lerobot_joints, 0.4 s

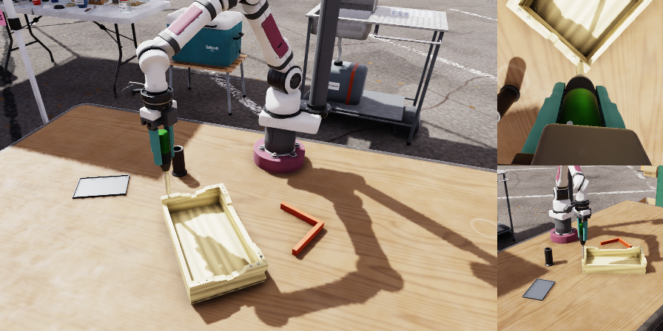R joints 30 27 93 -20 71 -125, 363 -214 188, 1 -1 -100, 97 -26 1, 33. Camera 1044 201 688, -79 -23 -56, -29 96 2
{"j1.pos": 30.4, "j2.pos": 27.0, "j3.pos": 92.7, "j4.pos": -19.9, "j5.pos": 70.9, "j6.pos": -124.8, "grip.pos": 41}

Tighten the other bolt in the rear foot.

{"j1.pos": 30.6, "j2.pos": 27.0, "j3.pos": 92.2, "j4.pos": -20.0, "j5.pos": 71.4, "j6.pos": -125.1, "grip.pos": 0}
